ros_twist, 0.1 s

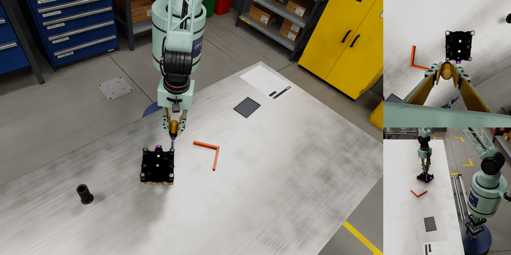R 352 -579 210, -1 1 -100, -91 -41 0, 32. Base. Camera 683 -1148 1011, -26 59 -76, 86 51 9

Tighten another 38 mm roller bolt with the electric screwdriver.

twist: {linear: {x: -0.005, y: 0.004, z: -0.007}, angular: {x: 0.00, y: 0.00, z: 0.00}}
gripper: {position: 0.000}
cmd_vel: {linear: {x: 0.000, y: 0.000}, angular: {z: 0.00}}
